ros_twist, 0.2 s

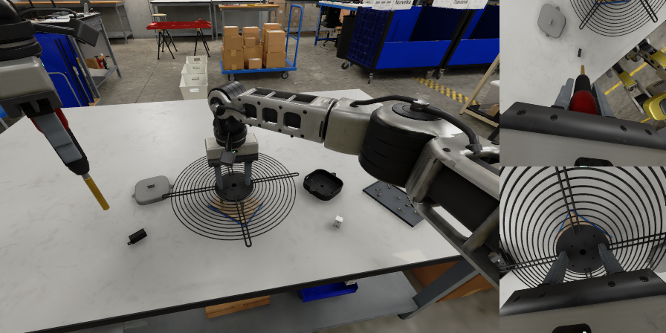R 517 40 848, -3 0 -100, -22 97 0, 57. L 387 266 1046, 0 0 -100, -76 -65 0, 35. Base. Head 0 40. Camera 126 0 1226, 77 0 -64, 0 -100 0

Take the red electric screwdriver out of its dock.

right_twist: {linear: {x: 0.000, y: 0.000, z: -0.002}, angular: {x: 0.00, y: 0.00, z: 0.00}}
right_gripper: {position: 0.068}
left_twist: {linear: {x: 0.000, y: 0.000, z: 0.000}, angular: {x: 0.00, y: 0.00, z: 0.00}}
left_gripper: {position: 0.025}
cmd_vel: {linear: {x: 0.000, y: 0.000}, angular: {z: 0.00}}
head: {pan: 0.00, tilt: 0.00}
